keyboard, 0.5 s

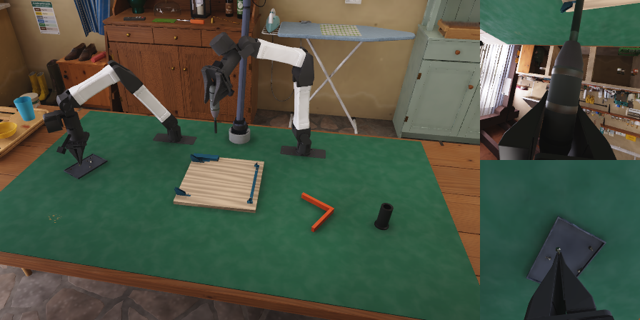R -650 865 1203, 1 100 0, -99 1 -11, 1. L -105 589 1190, -51 47 -72, 81 0 -58, 35. Camera 916, 0 58 82, 100 0 0

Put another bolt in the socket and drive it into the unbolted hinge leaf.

R> d63 r32 s44 k6 q12 l4 x1 L> x10
